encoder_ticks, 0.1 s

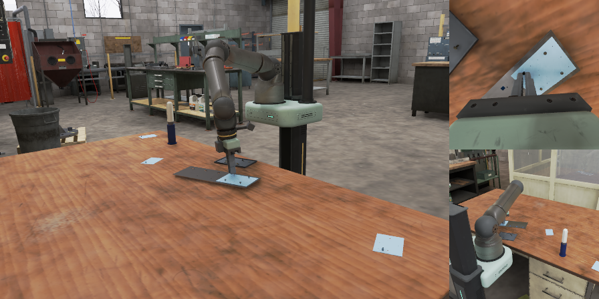R joints -8 72 45 73 -47 57 -103, 551 347 791, -10 3 -99, 31 95 0, 5. Torso joints 557. Base. Camera 1322 1353 1209, -57 -78 -26, -80 60 -3
1957,2872,2560,2883,1508,2696,879,5,557,0,0,2048

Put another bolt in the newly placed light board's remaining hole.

1957,2875,2559,2882,1507,2695,879,4,557,0,0,2048
